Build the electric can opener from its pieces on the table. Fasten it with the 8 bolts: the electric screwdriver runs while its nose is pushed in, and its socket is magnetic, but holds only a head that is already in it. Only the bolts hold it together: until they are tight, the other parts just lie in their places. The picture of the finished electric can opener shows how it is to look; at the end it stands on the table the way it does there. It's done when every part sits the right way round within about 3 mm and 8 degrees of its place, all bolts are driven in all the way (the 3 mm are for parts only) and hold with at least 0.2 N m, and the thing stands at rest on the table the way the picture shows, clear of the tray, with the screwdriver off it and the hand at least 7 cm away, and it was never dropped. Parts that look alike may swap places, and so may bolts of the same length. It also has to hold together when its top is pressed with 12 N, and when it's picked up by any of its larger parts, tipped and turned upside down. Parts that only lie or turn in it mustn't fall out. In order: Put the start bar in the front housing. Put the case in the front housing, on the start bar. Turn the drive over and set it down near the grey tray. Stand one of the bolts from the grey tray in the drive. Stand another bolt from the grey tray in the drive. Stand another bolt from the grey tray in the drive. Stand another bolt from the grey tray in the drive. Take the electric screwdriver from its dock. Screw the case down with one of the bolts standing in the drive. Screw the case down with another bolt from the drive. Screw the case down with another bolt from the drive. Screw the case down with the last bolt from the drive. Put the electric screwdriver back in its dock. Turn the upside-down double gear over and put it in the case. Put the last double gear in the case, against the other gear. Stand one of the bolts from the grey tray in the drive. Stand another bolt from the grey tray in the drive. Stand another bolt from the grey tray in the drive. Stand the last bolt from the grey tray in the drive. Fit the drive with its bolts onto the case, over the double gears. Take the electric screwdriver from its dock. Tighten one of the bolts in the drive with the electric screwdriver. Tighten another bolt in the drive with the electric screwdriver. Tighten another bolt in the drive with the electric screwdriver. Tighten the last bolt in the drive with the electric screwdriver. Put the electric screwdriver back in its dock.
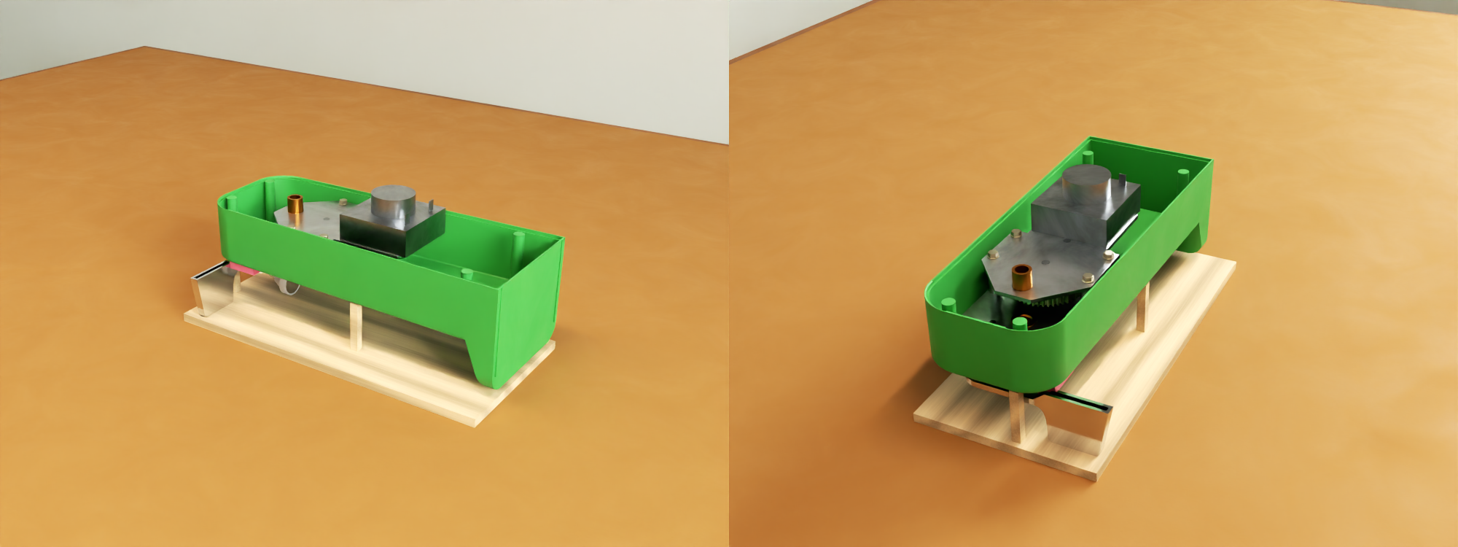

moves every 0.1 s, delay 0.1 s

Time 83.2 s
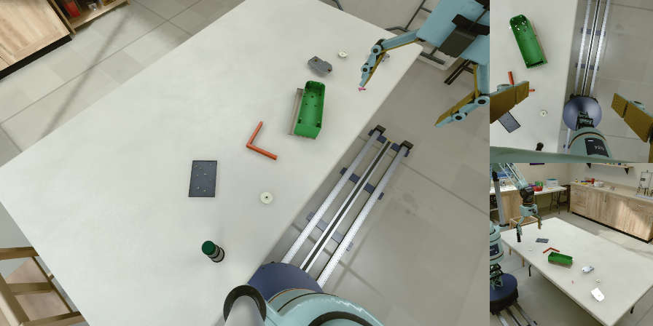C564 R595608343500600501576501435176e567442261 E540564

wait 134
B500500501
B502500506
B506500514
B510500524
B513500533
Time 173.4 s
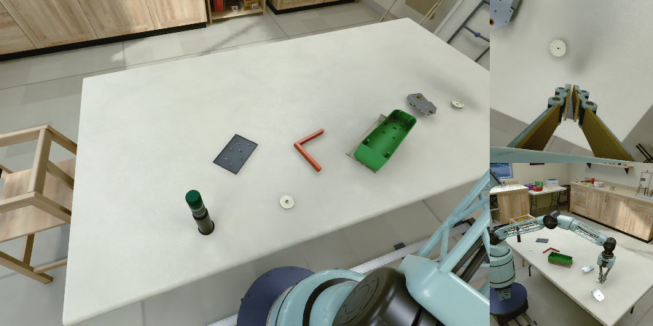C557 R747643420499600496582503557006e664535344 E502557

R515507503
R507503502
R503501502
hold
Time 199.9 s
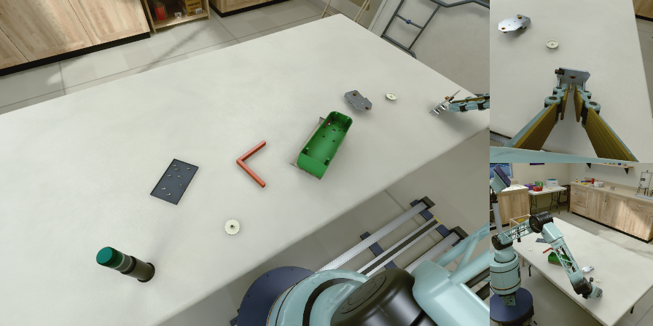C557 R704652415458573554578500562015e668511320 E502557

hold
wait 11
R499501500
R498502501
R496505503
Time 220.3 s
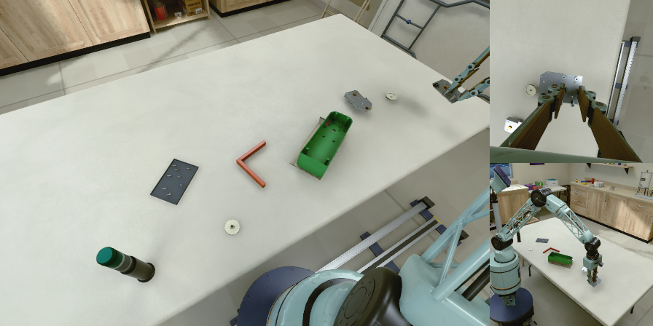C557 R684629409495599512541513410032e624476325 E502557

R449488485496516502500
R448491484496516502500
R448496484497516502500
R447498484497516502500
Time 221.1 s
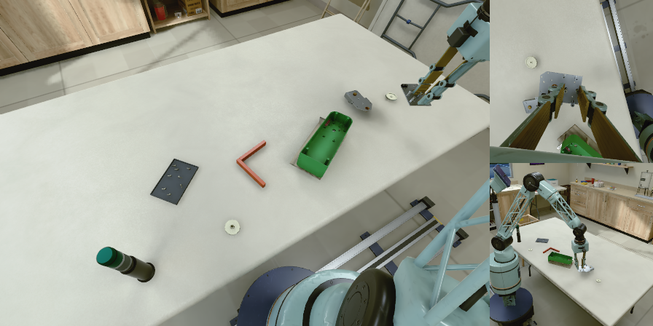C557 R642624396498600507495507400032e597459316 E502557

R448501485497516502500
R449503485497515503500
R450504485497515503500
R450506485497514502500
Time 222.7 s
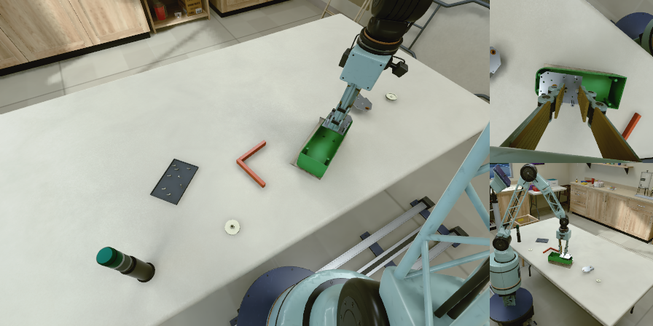C557 R575633377497600499443498418032e566451311 E502557

hold
hold
hold
hold
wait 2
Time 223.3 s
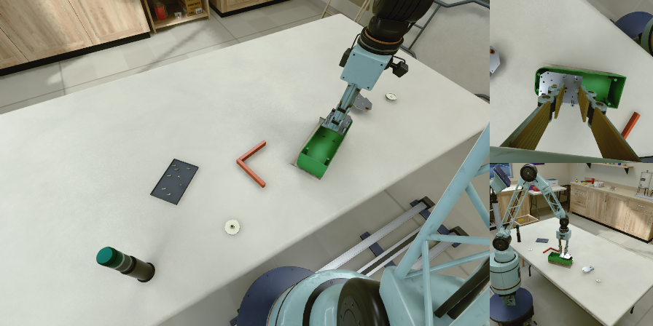C557 R575633377497600499443497418032e566451311 E502557

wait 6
R500503501
R500510501
R500515502
R501515501
R501514501
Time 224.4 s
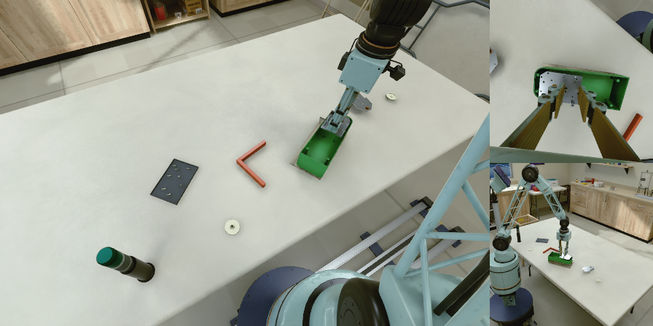C557 R575637377496600499443497418032e567454316 E502557

R501515501
R500513501
R500508501
R500502500
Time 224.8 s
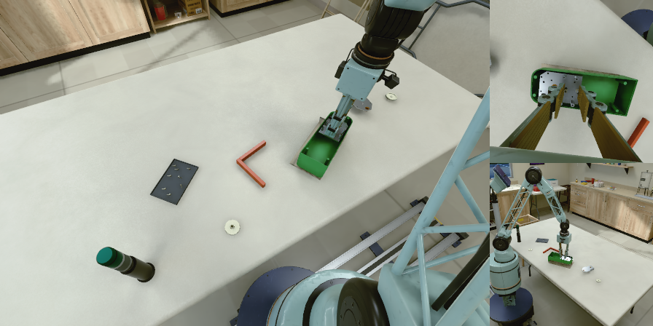C557 R575643378496600499443497418032e568456321 E502557

hold
hold
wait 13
R500500499
R501501499
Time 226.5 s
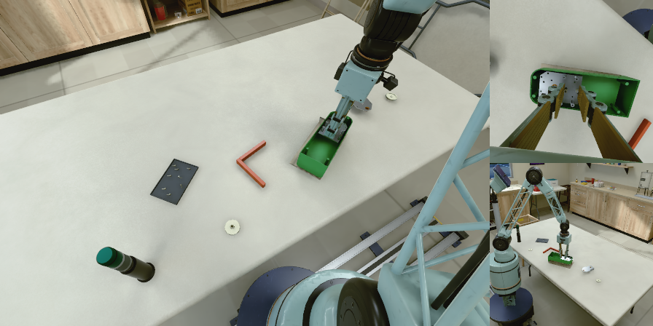C557 R575643378497600499443497418032e568456321 E502557

R501501500
hold
hold
R500499499
R501499499
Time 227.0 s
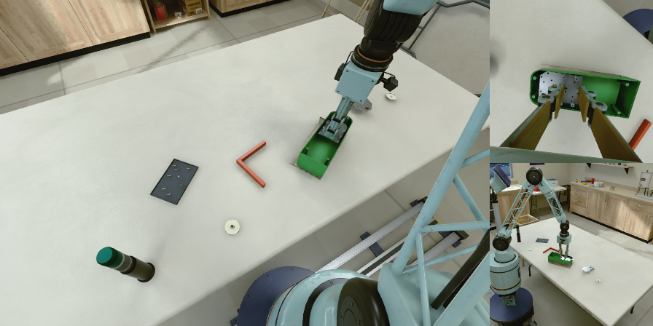C557 R575644378497600499443497418032e568456321 E502557

hold
R500500501
hold
R500500500
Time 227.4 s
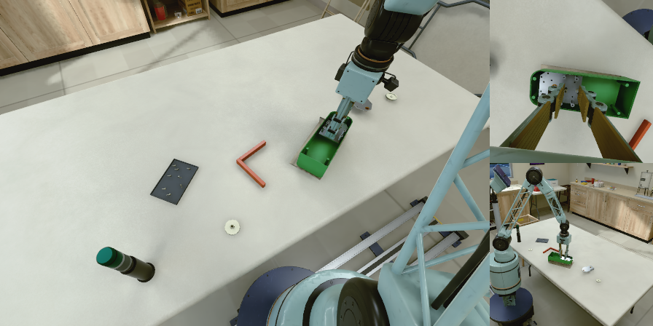C557 R576644378497600499443497418032e568456321 E502557

R501500499
R501500500
R500501500
hold
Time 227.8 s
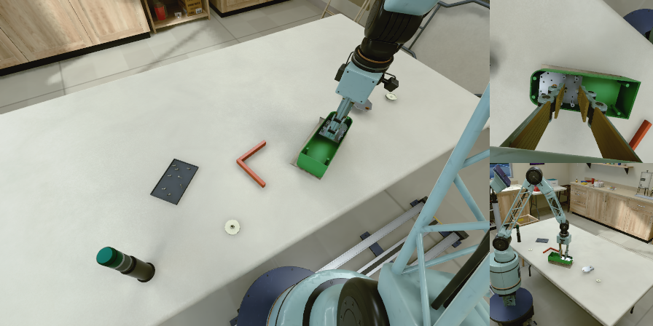C557 R576644378497600500443498418032e568456321 E502557

R500502499
hold
hold
hold
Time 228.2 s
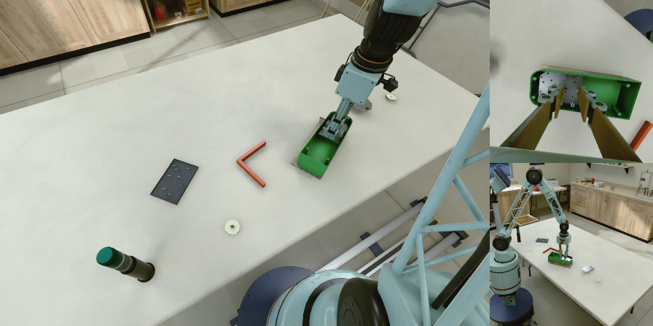C557 R576644378497600500443499418032e568456321 E502557

hold
hold
hold
hold
hold
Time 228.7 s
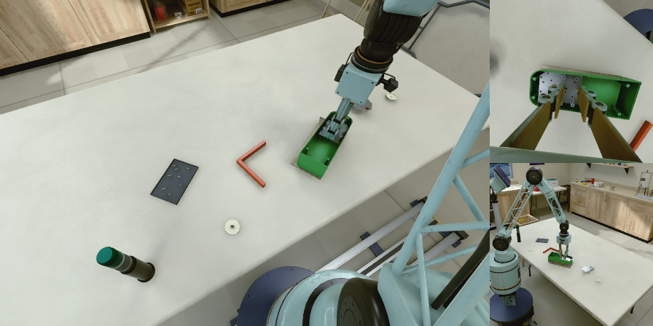C557 R576644378497600500443498418032e568456321 E502557

hold
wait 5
R500500500
R500498500
R499496501
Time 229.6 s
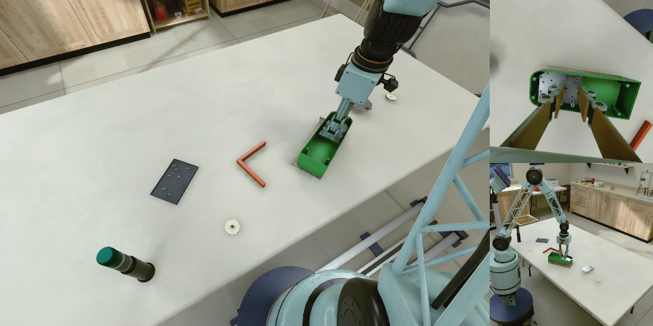C557 R576644377497600499443498418032e568456321 E502557

hold
R500498500
hold
R500499500
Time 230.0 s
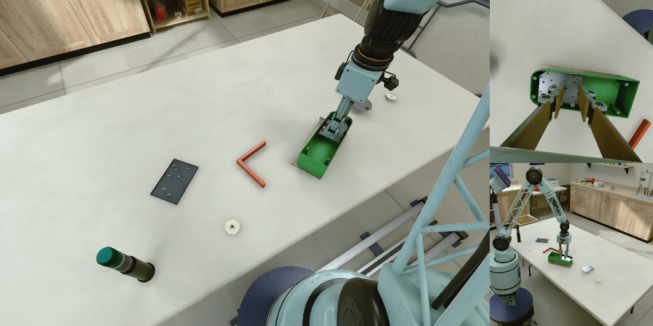C557 R576643377497600499443497418032e568456321 E502557

hold
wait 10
R500500500
R499501500
hold
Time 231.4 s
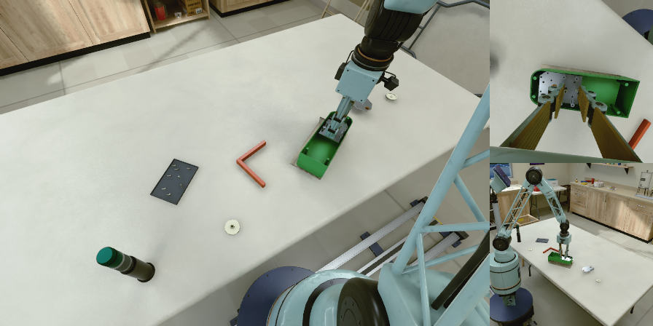C557 R576643378497600499443497418032e568456321 E502557

R499501500
hold
R501500499
hold
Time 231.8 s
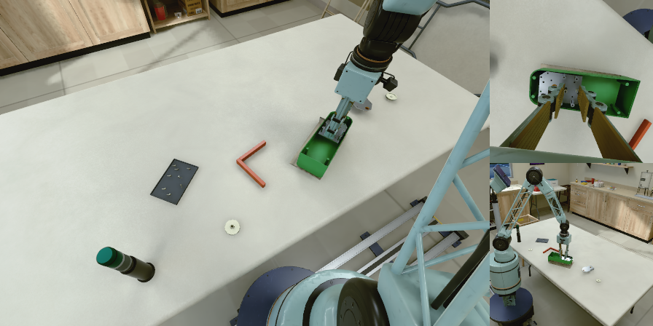C557 R575644378497600499443497418032e568456321 E502557

R500500501
R499500501
R499500500
R500500499
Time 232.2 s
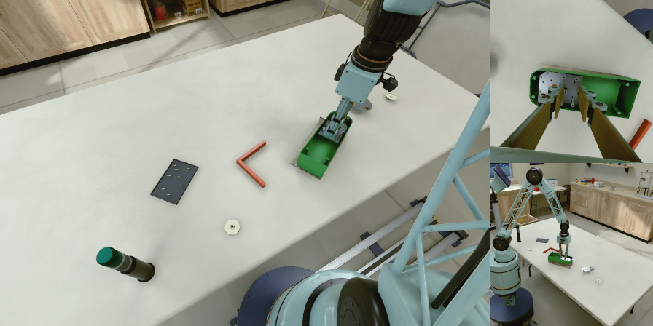C557 R575644378497600499443497418032e568456321 E502557

R501500500
hold
R499500501
R499501500
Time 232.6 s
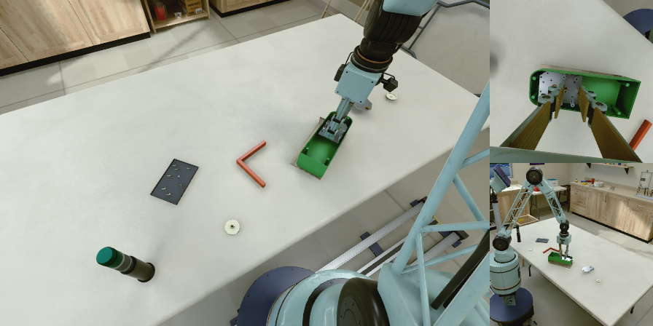C557 R576644378497600499443498418032e568456321 E502557

R500502500
hold
hold
hold
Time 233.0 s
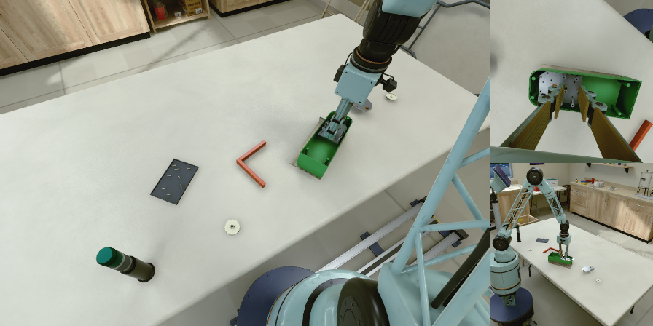C557 R575645378496600499443497418032e568457322 E502557

hold
hold
R500499500500501499500
hold
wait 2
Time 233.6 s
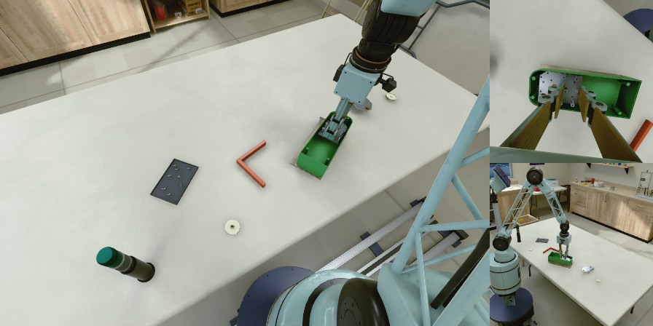C557 R575645378497600499442498418032e568457322 E502557

hold
hold
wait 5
R501501500
R501503500
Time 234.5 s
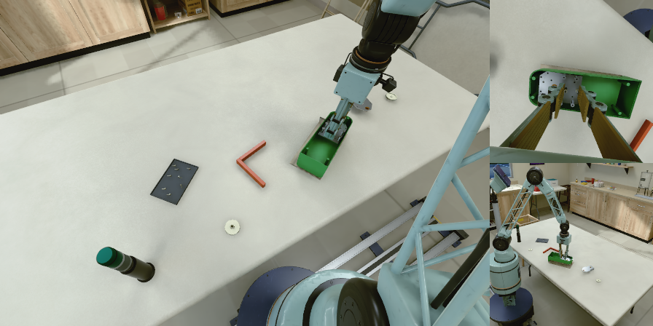C557 R575645378497600499442498418032e568457322 E502557

R500503500
R500502500
R500501500
hold
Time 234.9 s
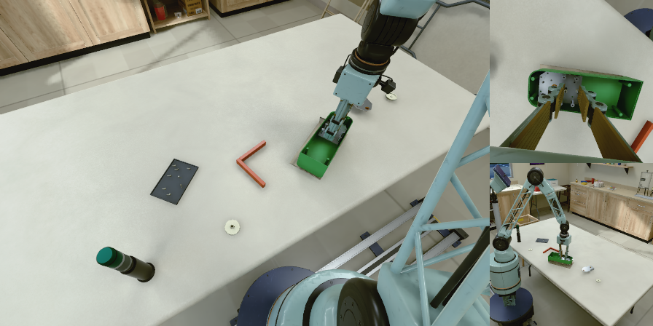C557 R575646378497600499442498419032e568457323 E502557

hold
hold
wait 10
R500500500500499500514
R500500500500499500511
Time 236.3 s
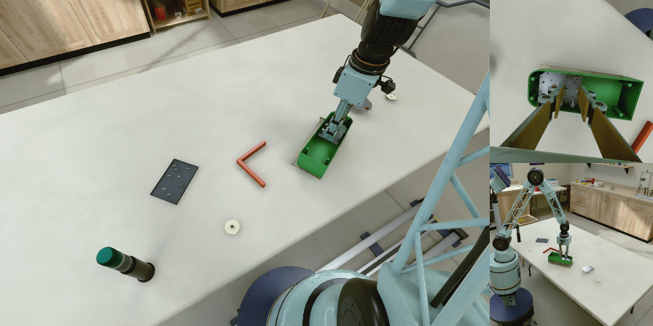C557 R575646378497600499442498419032e568458323 E502557

R500500500500500500500
hold
hold
hold
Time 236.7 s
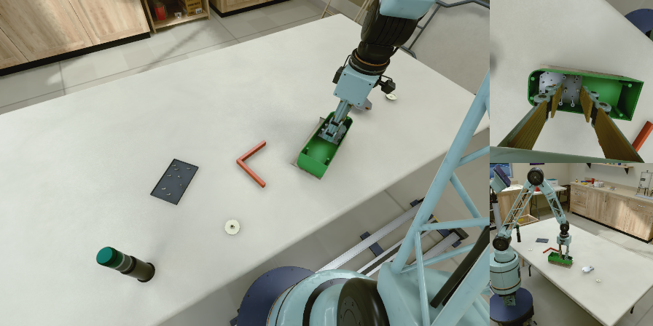C557 R575646378497600499442498418044e568458323 E502557

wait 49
R500498500
R500492500
R499485500
R499478500
R501475501500500500536
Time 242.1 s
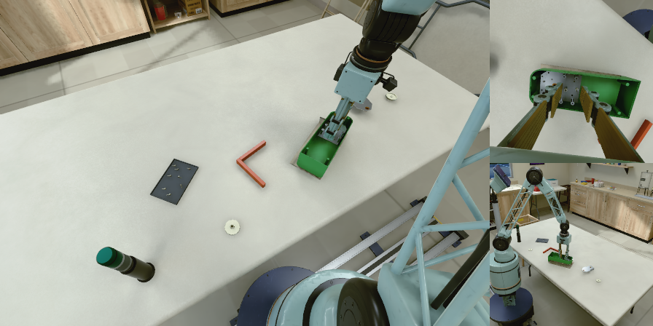C557 R575642378497600499442498418044e567455319 E502557

R505477504501502501500
R510482510502504502500
R518488521504507503500
R525493530506509505500
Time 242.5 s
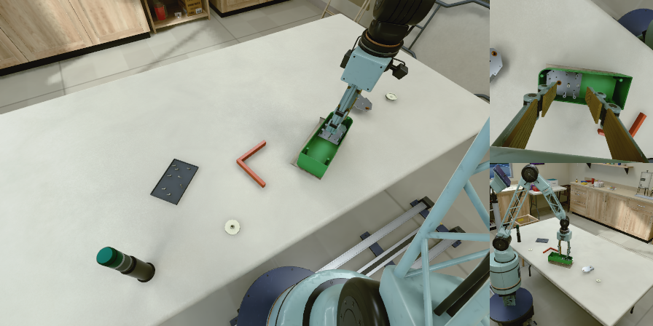C557 R578633380496600502440499420080e569452313 E502557

R531499537507512506500
R534502539509514506500
R535504542510515506500
R535505541511516506500
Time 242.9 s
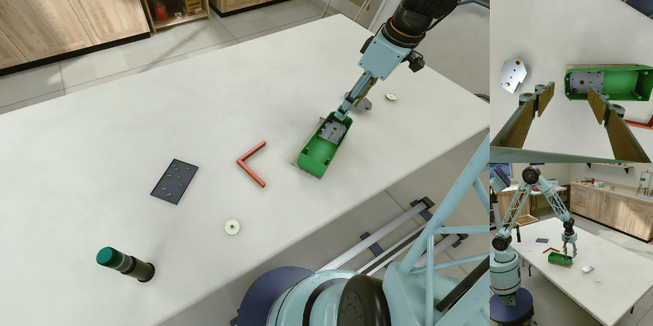C557 R591632395489599512426500432080e580456318 E502557

R534508540512516505500
R534511538512516505500
R532514539512515505500
R530517540511514505500
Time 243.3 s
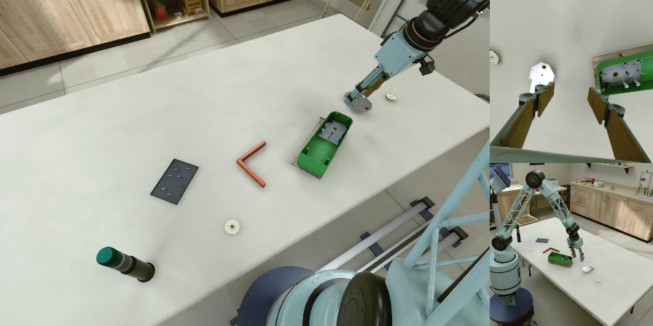C557 R604636411484595528413501450080e591462324 E502557

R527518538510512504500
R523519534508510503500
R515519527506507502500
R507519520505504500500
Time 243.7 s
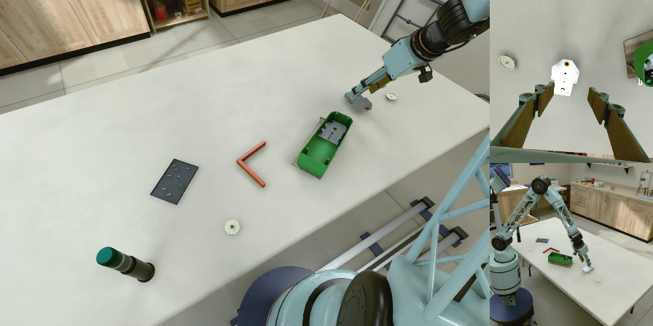C557 R615644426483590539407499464080e599471334 E502557

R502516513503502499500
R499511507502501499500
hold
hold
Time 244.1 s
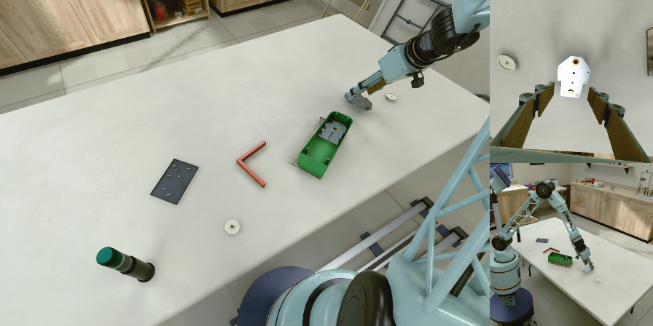C557 R616650431485589542406500466081e601474337 E502557

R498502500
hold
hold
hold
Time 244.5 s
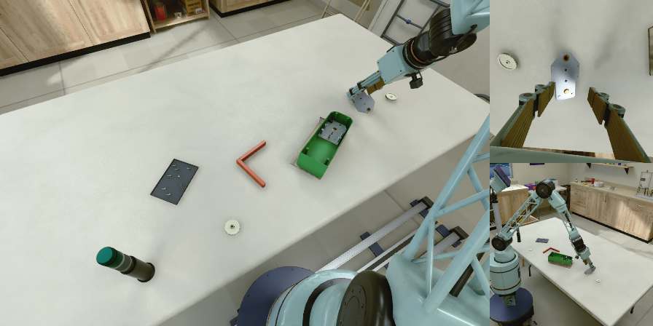C557 R616649431486589543406501466080e600474337 E502557

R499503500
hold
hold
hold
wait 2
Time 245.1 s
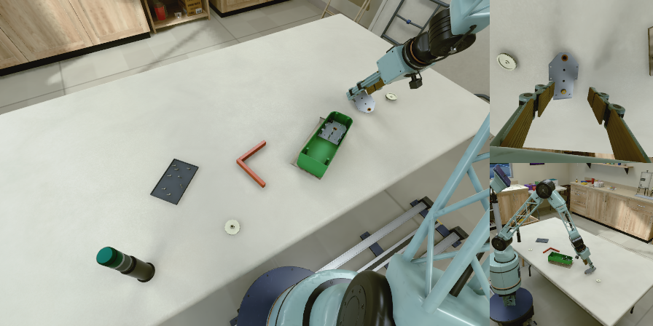C557 R615650431485589543406501466080e600475338 E502557

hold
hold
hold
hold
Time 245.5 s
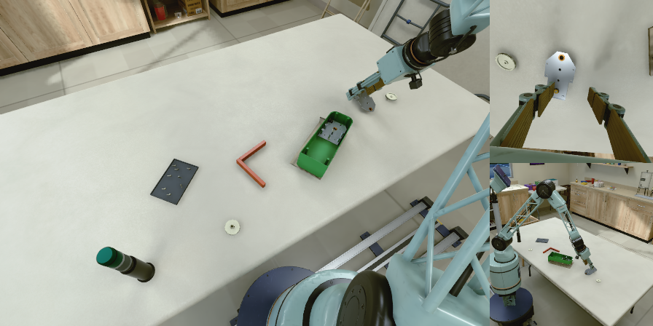C557 R615650431485589543406500466080e601475338 E502557

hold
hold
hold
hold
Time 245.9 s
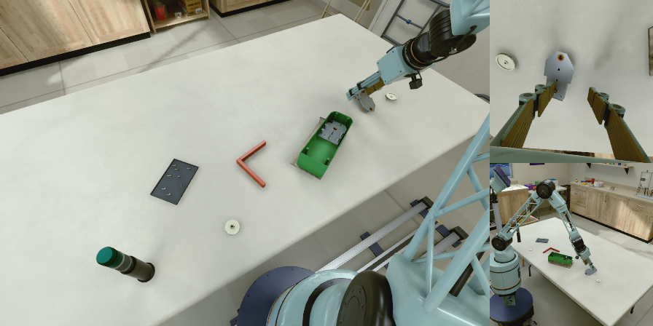C557 R615650431485589543406500466080e601475338 E502557

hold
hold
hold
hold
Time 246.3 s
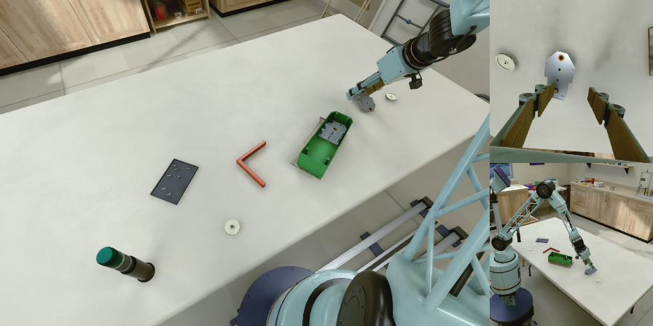C557 R615650431485589543406500466080e601475338 E502557

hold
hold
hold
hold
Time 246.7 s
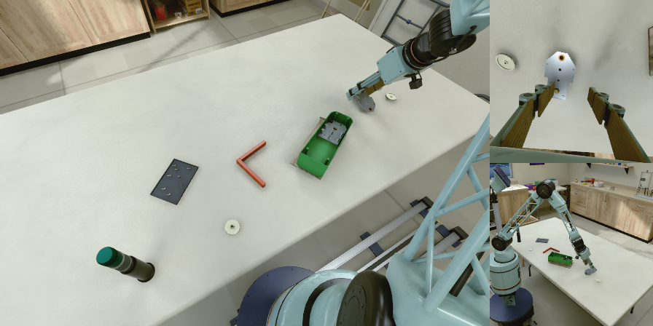C557 R615650431485589543406500466080e601475338 E502557

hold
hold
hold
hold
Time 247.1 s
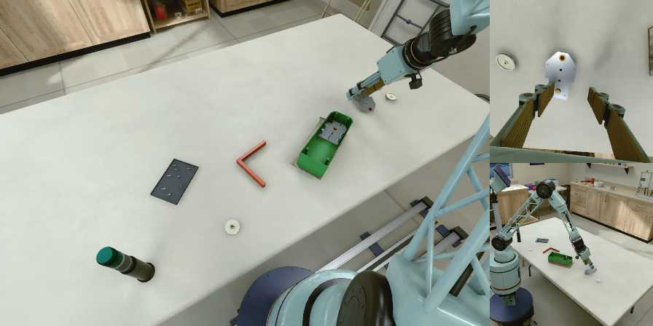C557 R615650431485589543406500466080e601475338 E502557

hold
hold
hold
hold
